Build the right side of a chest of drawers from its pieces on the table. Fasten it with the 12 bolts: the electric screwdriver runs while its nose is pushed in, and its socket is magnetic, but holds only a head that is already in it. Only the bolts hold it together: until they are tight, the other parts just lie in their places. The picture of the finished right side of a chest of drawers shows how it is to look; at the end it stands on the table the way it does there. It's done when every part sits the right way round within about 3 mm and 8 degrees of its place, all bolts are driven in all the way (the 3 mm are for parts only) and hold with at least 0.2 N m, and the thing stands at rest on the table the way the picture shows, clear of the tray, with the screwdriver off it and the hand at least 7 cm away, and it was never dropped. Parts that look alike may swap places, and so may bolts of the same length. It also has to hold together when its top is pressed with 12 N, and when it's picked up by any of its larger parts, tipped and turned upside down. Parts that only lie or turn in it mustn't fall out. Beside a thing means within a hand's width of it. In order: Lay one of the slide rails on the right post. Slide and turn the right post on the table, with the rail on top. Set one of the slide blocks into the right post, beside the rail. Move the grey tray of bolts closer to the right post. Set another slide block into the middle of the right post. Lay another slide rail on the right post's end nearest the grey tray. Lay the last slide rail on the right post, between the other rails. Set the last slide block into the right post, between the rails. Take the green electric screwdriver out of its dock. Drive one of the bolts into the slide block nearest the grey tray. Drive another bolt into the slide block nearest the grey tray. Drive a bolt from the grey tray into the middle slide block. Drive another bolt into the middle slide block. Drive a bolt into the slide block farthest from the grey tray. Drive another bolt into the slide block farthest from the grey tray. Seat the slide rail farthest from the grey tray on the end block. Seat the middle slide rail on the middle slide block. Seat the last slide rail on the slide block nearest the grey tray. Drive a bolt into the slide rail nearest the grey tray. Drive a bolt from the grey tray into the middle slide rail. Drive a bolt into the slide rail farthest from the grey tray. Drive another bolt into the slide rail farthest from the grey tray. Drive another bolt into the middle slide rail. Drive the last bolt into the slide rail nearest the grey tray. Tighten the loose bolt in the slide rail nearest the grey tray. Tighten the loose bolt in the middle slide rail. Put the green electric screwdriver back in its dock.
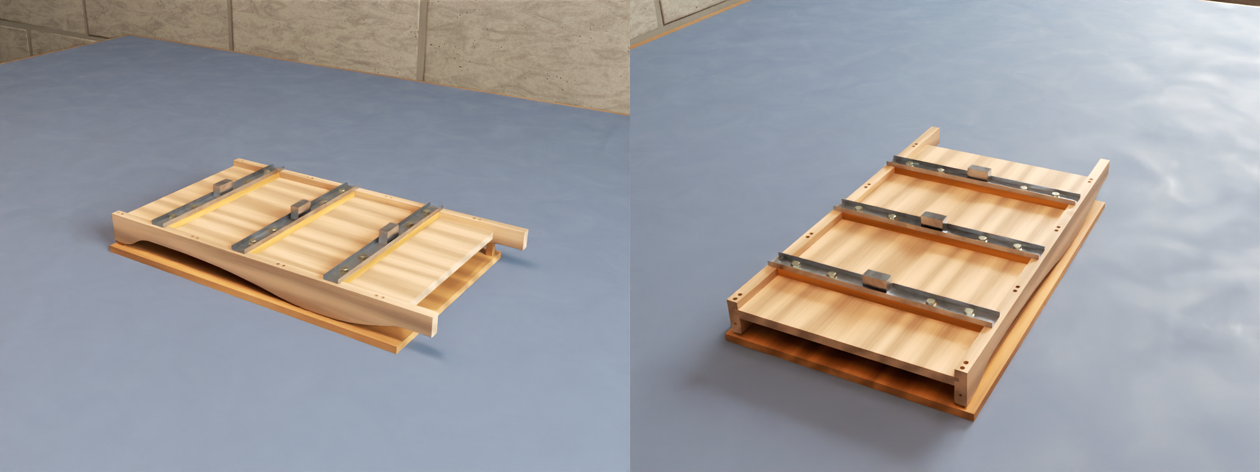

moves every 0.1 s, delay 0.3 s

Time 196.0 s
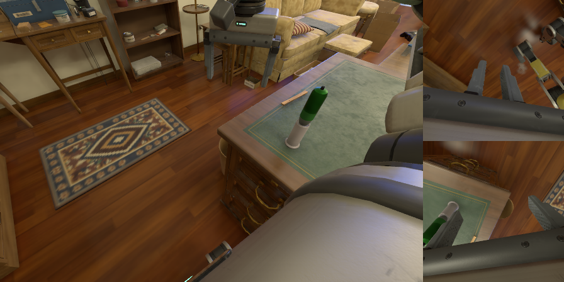C550 R516555339500600500404500527109e586513325 L405556276501600499596499472025e382521211 E466550

R494500501500498500500 L498500493500498500500 B544498448
R488500502500496500500 L494500489500496500500 B533499460
R483499501501496500500 L493499484501496500500 B521499474
R479499500501495500500 L492499479501495500500 B509500489
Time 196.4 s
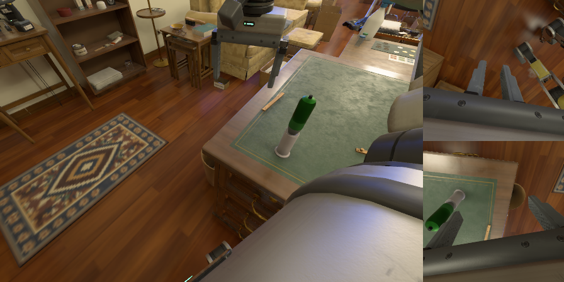C551 R518555338501600500404501530109e587513324 L406556278501600500595499470025e382521213 E466550

R477499500500494500500 L491499478500494500500
R480499499500495500500 L492500481500495500500
R488500500500497501500 L495500488500497500500
R495500501
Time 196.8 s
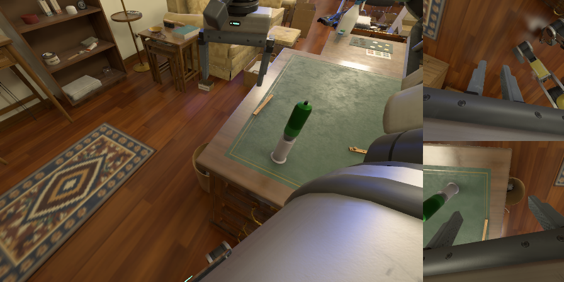C551 R511555339501600500403501523109e581511327 L403556272501600500597499476025e381522206 E466550

R499500501500499500500 L500500499
R499500500 L500500499
hold
hold
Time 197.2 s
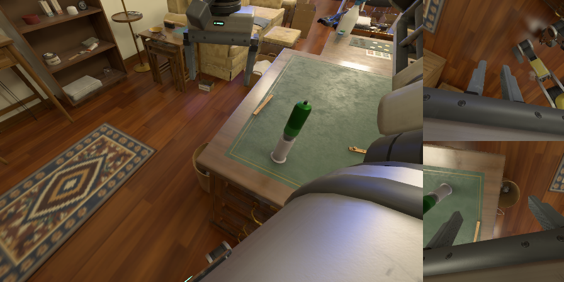C550 R505555339500600500402500518109e576509329 L401556267501600500598499481025e381522200 E466550

hold
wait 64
R500500500500500500460
R503502503500501500460
R507505507500502500460
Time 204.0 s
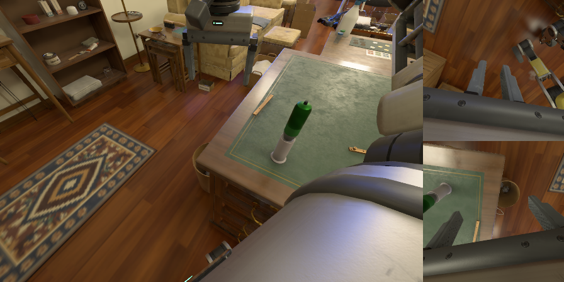C550 R505555339501600500402500518109e576509329 L401556266501600500598499481025e381522200 E466550

R512510514500503500460
R516515520500505500468
R523519527500506500500
R528522532500507500500
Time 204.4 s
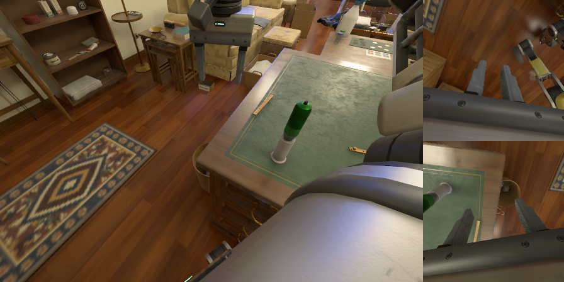C550 R506556341501600500402500519060e577510329 L401556266501600500598499481025e381522200 E466550

R530522534500508500500
R530522535501508500500
R529522535501508500500
R529523534500508500500e507506497
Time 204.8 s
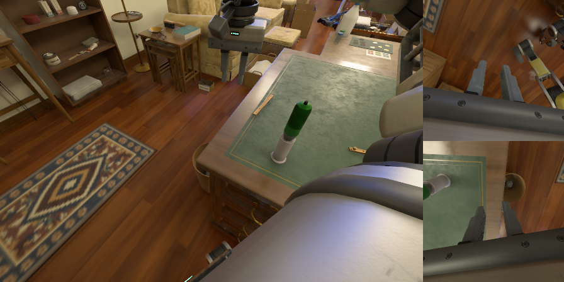C550 R516564352500600500404500527028e583516327 L401556266501600500598499481025e381522200 E466550

R529524533500508500500
R529523532501508500500
R529523532501508500500
R530522533501508500500
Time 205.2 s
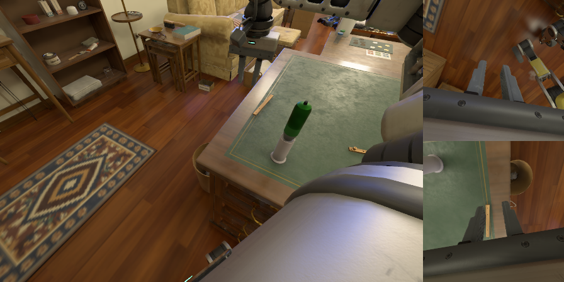C551 R528574367500600500408500539028e587521326 L401556266501600500598499481025e381523200 E466550

R530523533501508500500
R529523532501508500500
R525524527501507500500
R519524522500505500500
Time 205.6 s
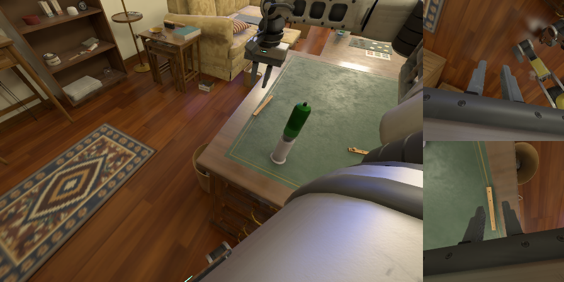C550 R541585382500600500413500550028e587524326 L401557266501600500598499481025e381523200 E466550

R512523515500503500500
R507522509501502500500
R504517504
R501511501
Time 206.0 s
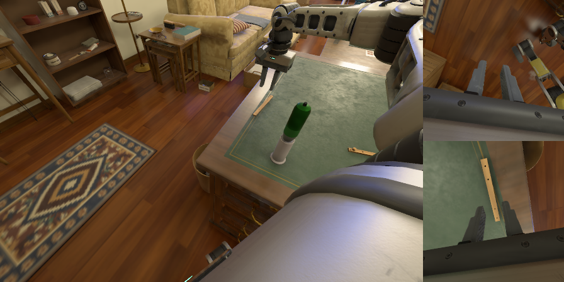C550 R553597395500600500419500559028e581529330 L401557266501600500598499481025e381523200 E466550

R500505500
R500502500
hold
hold
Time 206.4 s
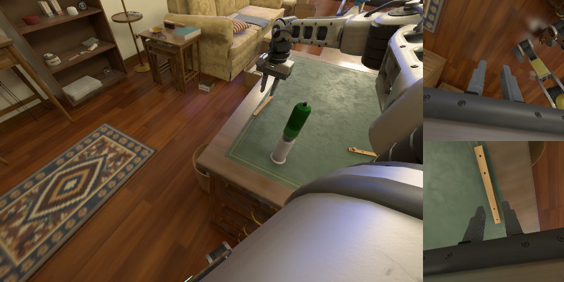C551 R554603396500600501420500560028e580531331 L401557266501600500598499481025e381523200 E466550

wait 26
R500502500
R500505499
R500510499
R501515498499500501500
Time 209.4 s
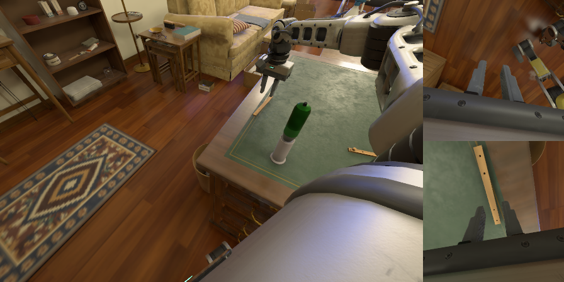C550 R554604396500600501420500560028e580531331 L401557266501600500598499481025e381523200 E466550

R501517498
R501517499e496503502
R501514499
R500509500
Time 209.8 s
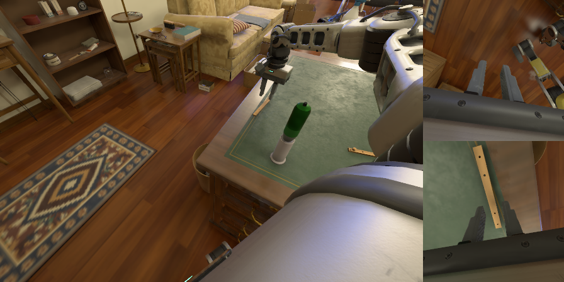C550 R555608396499600500420500560028e579533331 L401557266501600500598499481025e381523200 E466550

R499507500
R499505500
hold
hold
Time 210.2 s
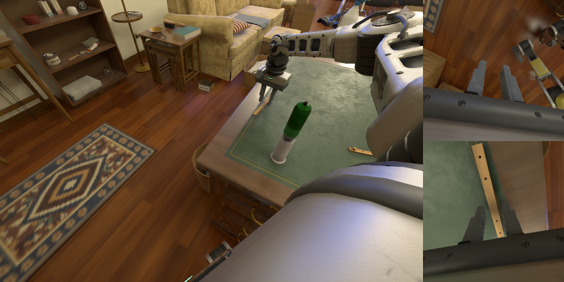C550 R555613395499600500420499560028e578534331 L401556266501600500598499481025e381523200 E466550

R500500500500500500471
hold
hold
hold
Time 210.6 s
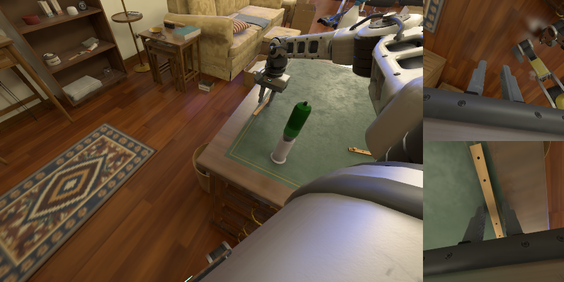C550 R555615395499600500420499560028e578534332 L401556266501600500598499481025e381523200 E466550

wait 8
R500497500
R501491501
R501481501
R500470501
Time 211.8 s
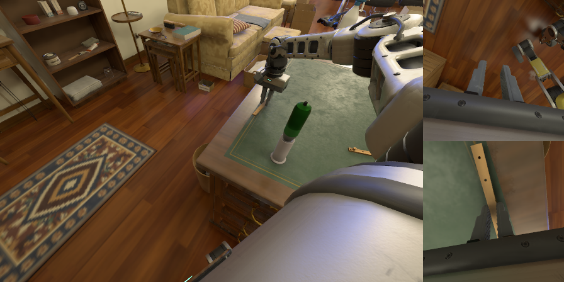C550 R555615395499600500420499560012e577534332 L401556266501600500598499481025e381523200 E466550

R497462498500502500500
R494459493499504500500
R489462487499507499500
R484467481500510499500
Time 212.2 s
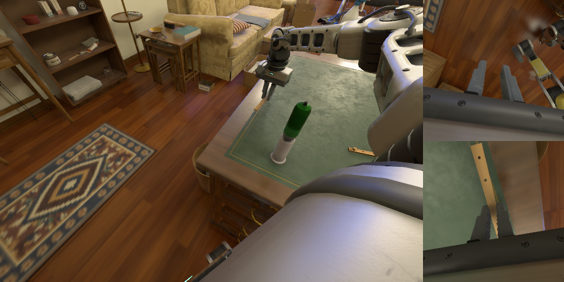C551 R555607396499600500420499560012e580531331 L401556266501600500598499481025e381523200 E466550

R478473475500514500500
R475477470499516500500
R473479467499518500500
R471480467500518500500e506492495
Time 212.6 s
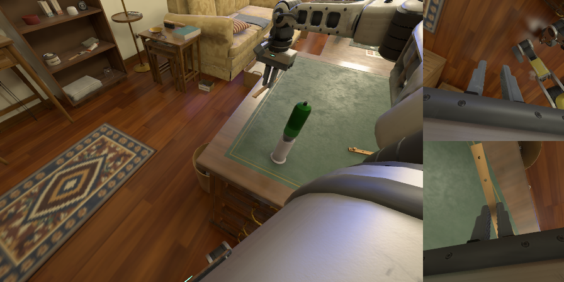C551 R550590390500600500427500568012e585526328 L401556266501600500598499481025e381523200 E466550

R470480467500518500500
R470480467499518500500
R471481467499519500500
R471481467499519500500
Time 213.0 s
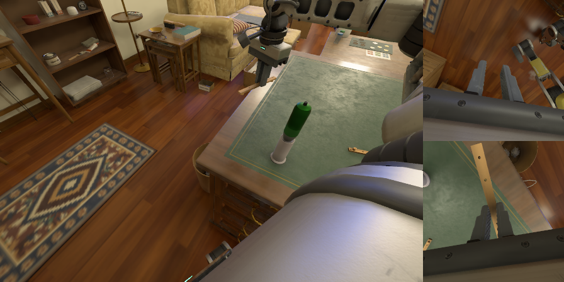C551 R539581376500600501446499584012e589523324 L401557266501600500598499481025e381523200 E466550

R471481468499518501500
R472480469500518501500e490487503
R472479469500518500500
R471477469499519500500
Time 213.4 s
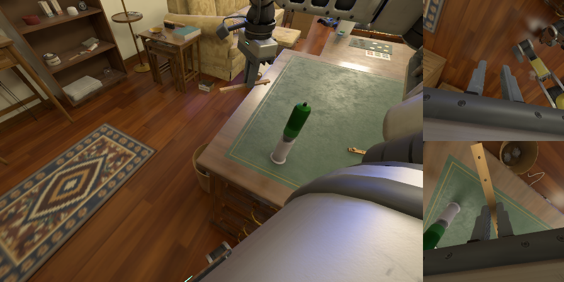C550 R526572362500600501472499596012e588521325 L401557266501600500598499481025e381523200 E466550

R473479471499518500500
R478483474500515500500
R483487480500512500500
R488491487500508500500
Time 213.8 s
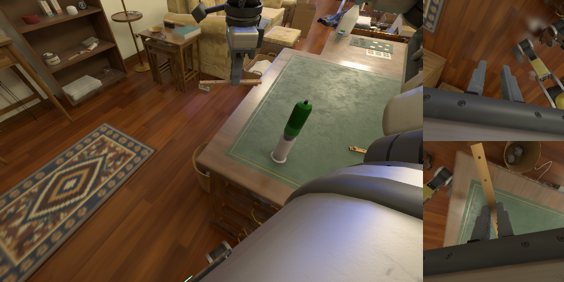C551 R514562348500600501499499600012e583513327 L401555266501600500598499481025e381522200 E466550

R493495493499504500500
R497498497
hold
hold
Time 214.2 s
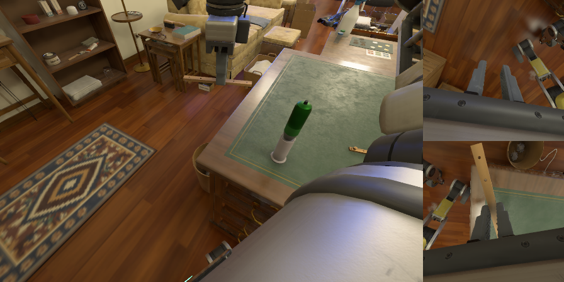C550 R506556339500600501517499599012e577509328 L401556266501600500598499481025e381522200 E466550

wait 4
B500500499
R501500500500501500500 L500500501 B500500496
R503500500 L501500503500501500500 B500500493
R506500500500501500500 L503500505 B500500489
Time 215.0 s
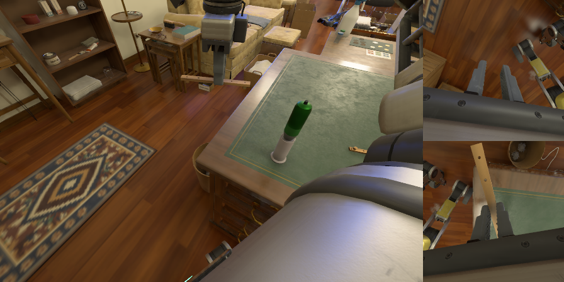C550 R505555338500600500518500598012e577508328 L401556266501600500598499481025e381522200 E466550

R507500500500502500500 L503500506500502500500 B500500484
R507500501 L503500507500502500500 B500500480
R507500501500502500500 L503500507500502500500 B500500476
R507500500500502500500 L503500506 B500500472
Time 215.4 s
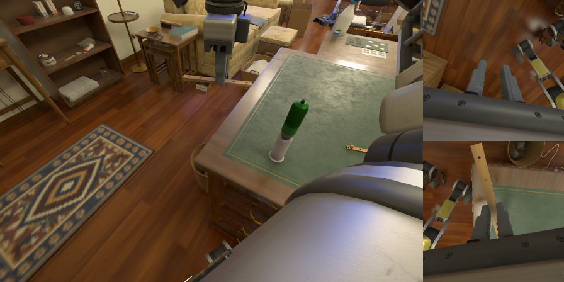C550 R507555338500600500519500598012e578509328 L401556267501600500598499480025e381522202 E466550

R507500499500502500500 L503500506500502500500 B500500469
R507500500 L503500506 B500500465
R507500500500502500500 L503500506500502500500 B500500461
R508500500 L503500507 B500500458
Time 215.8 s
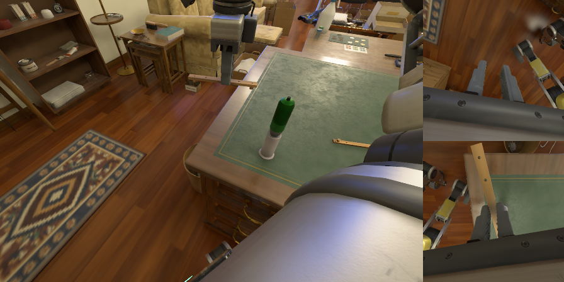C551 R510555338500600500522500597012e581510327 L403556270501600500598499478025e381522205 E466550

R507500500500502500500 L503500506500501500500 B500500454
R506500499 L503500506500502500500 B500500451
R506500499500501500500 L503500506 B500500448
R507500500500502500500 L503500505500501500500 B500500444
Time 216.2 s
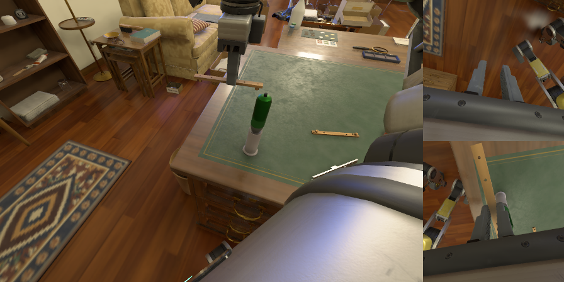C550 R513555338500600500525500597012e584511326 L404556273501600500597499475025e381522208 E466550

R507500500 L503500505500502500500 B500500441
R506500499500501500500 L503500505 B500500438
R505499499500501499500 L503500505 B500500436
R505499500500502499500 L503500505501501501500 B500500433
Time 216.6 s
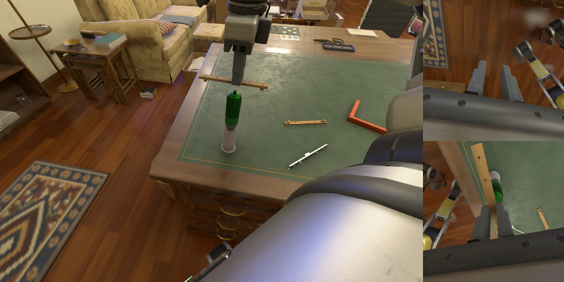C550 R516555338500600500528500596012e589513323 L405556276502600499596498473025e382522214 E466550

R505500500 L502500504501502500500 B500500430
R505500499500501500500 L503499504500502500500 B500500428
R505500499 L503499504 B500500426
R504500499500501500500 L502500504500501500500 B500500424
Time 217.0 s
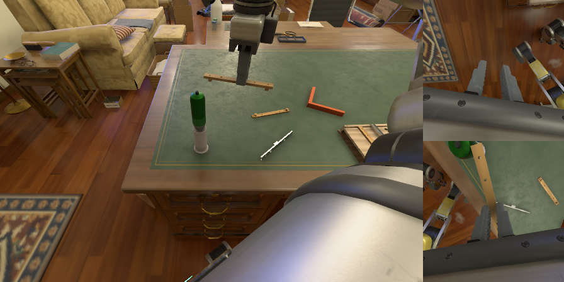C551 R518555338500600500529500596012e588513324 L406556278501600500596499471025e382521213 E466550

R504500500 L502500503 B500500421
R504500500500501500500 L502500503500501500500 B500500420
R504500499 L502500503 B500500419
R503500499500501500500 L502500503 B500500417
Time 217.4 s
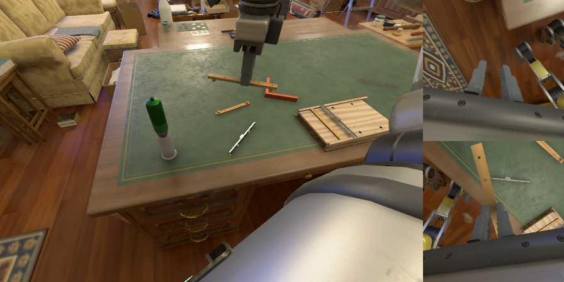C551 R520555338500600500531500595012e589515323 L407556280501600500595499469025e382521215 E466550

R503500500 L502500502500501500500 B500500416
R503500500500501500500 L501500502 B500500415
L501500502 B500500414
R501499499 B500500413
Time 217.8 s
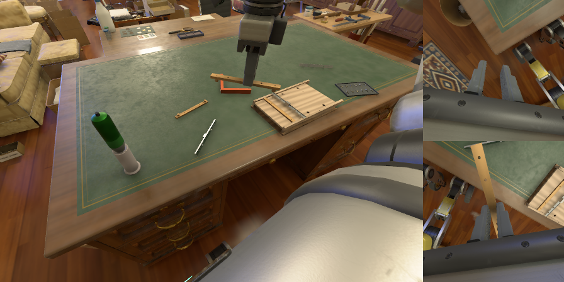C551 R522555338500600500532500595012e591515322 L408556281501600499595499468025e383521217 E466550

L501500501 B500500413
R501500500 B500500413
R501500500 B500500413
B500500413
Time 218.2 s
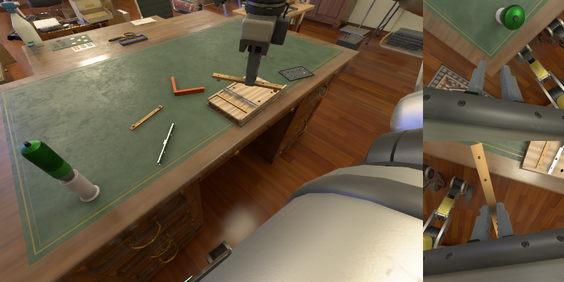C551 R523555337500600500533500594012e592516322 L409556282501600499594498467025e383521217 E466550

B500500413
B500500413
B500500414
R499500500 B500500415
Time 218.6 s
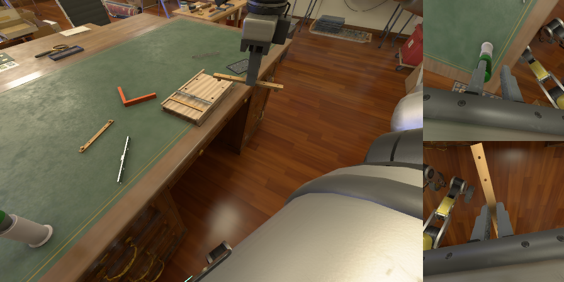C551 R523555337500600500533500594012e592516321 L409556282501600499594498467025e383521218 E466550

L499500499 B500500416
R498500500 L499500498 B500500417
R498500500 L499500498 B500500419
R497500500 L499500498 B500500420
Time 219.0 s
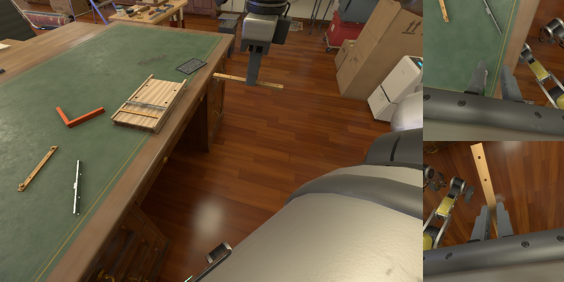C551 R523555337500600500533500594012e592516321 L409556282501600499594498467025e383521218 E466550

R497500500500499500500 L498500497501499500500 B500500422
R497500501 L498500497 B500500424
R497500501500499500500 L498500497500499500500 B500500426
R496500500 L499500497 B500500428
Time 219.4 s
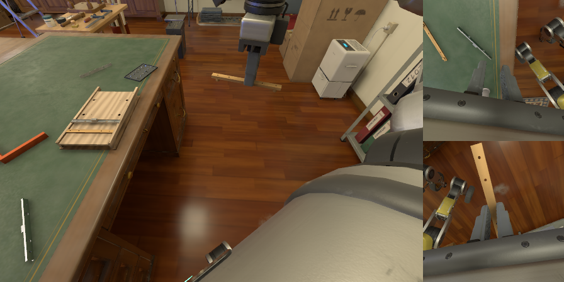C551 R522555337500600500533500594012e591516322 L408556281501600499594499467025e383521217 E466550

R496500500500499500500 L498500497500499500500 B500500431
R496500500e497494501 L498500496 B500500433
R496500501500499500500 L498500496500499500500 B500500436
R495499501501498500500 L498500496500499500500 B500500438
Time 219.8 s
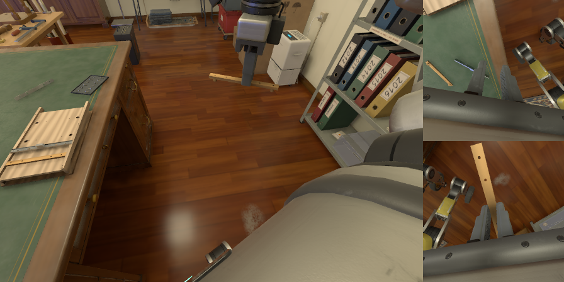C551 R520555338500600500531500595012e590515323 L408556280501600500595499469025e382521215 E466550

R495500500 L497500496500498500500 B500500441
R495500500500499500500 L497500495 B500500445
R495500500500499500500 L497500494500499500500 B500500448
R494500501500498500500 L497500495500499500500 B500500451
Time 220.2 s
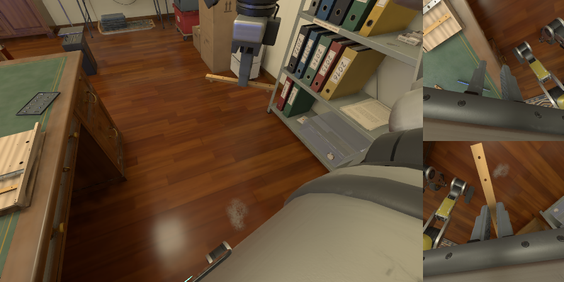C550 R519556338500600501530500596012e588514323 L407556278501600500595499470025e382522213 E466550

R494500501 L497500495500498500500 B500500454
R494500501500499500500 L497500495 B500500458
R493500500500498500500 L497500494500499500500 B500500462
R493500500 L497500494500498500500 B500500466
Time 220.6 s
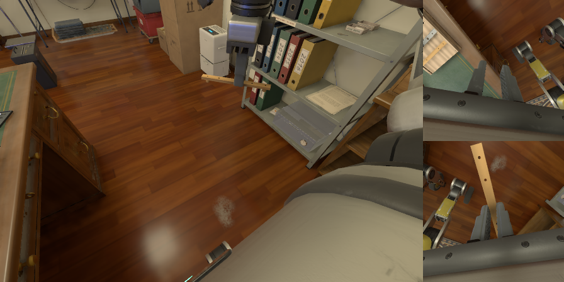C550 R516556338500600501528499596012e586513324 L405556276501600500596499472025e382522211 E466550

R493500500500499500500 L497500494 B500500469
R493500500500498500500 L497500494500498500500 B500500473
R493500500 L497500494 B500500477
R493500501500498500500 L497500494500498500500 B500500481
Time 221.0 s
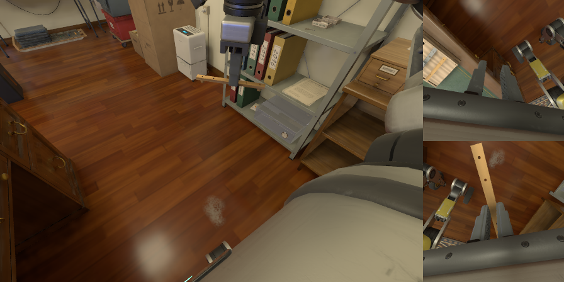C550 R513556338500600501525499597012e584512326 L404556274501600500597499475025e381522208 E466550

R493500501 L497500493 B500500484
R493500500500498500500 L497500493500498500500 B500500488
R493499500500498500500 L497500493 B500500493
R492500500500498500500 L496500493500498500500 B500500497
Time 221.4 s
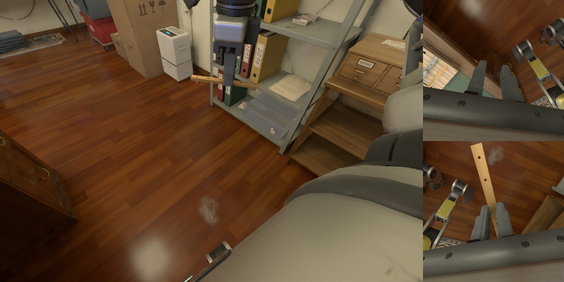C550 R510556338500600501523500597012e581510327 L403556271501600500597499477025e381523205 E466550

R492500500 L496500494500498500500
R494500500500499500500 L498500495
R497500500500499500500 L499500497500499500500
L499500498
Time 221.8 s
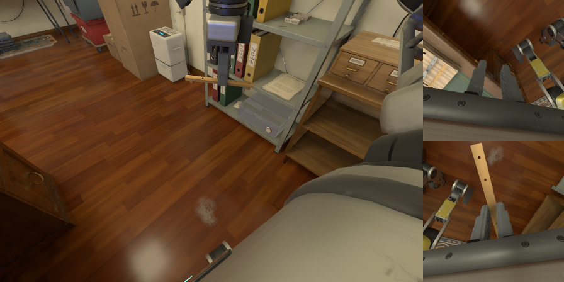C550 R507556338500600500520500598012e578509328 L402556268501600500598499480025e381523202 E466550

R499500500
hold
hold
hold
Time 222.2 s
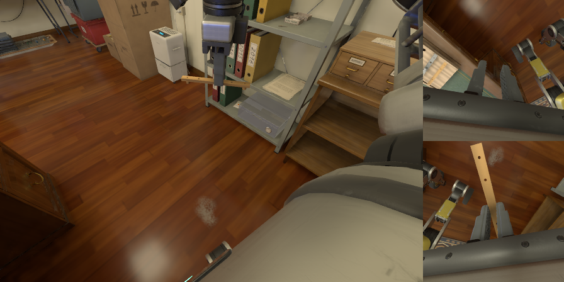C550 R505556338500600501519500598012e577509329 L401556266501600500598499482025e381523200 E466550

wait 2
B501500500
B506500501
R499500500 L499500499 B514500503
R497501501 L498501498500499500500 B524500505
R495501501500499500500 L498501498 B533500507
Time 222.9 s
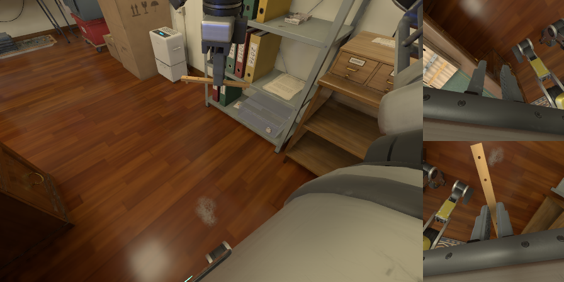C550 R505556338500600501519499598012e577509329 L401556266501600500598499481025e381523200 E466550

R496500501 L498500498 B541500509
R496500501500499500500 L498500498 B548501510
L499500498500499500500 B555501511
R497500500 L499501498 B560501513
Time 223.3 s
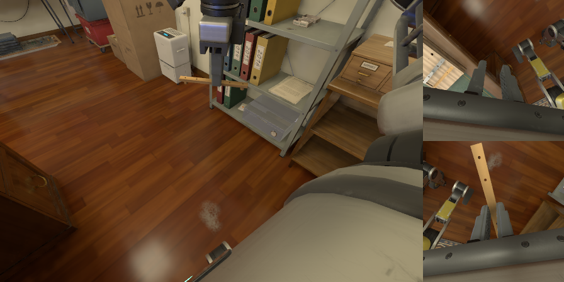C550 R504556338500600501518499598012e577509327 L400556265501600500598499482025e382523198 E466550

R497500501500499500500 L499501499 B564501514
L499500499 B566501514
L500500499500499500500 B568501514
R499500500 L500500499 B569500514
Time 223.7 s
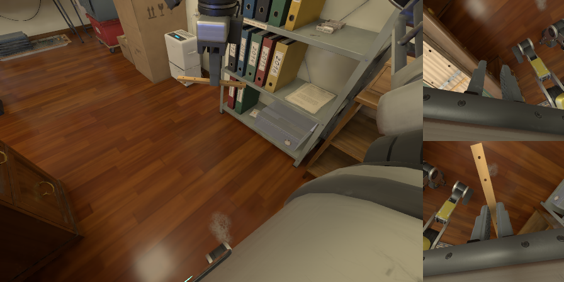C550 R503556338500600501517499599012e577508326 L400556264501600500599499483025e383524196 E466550

B568500514
B566501514
B563501514
R500500499 B559501513
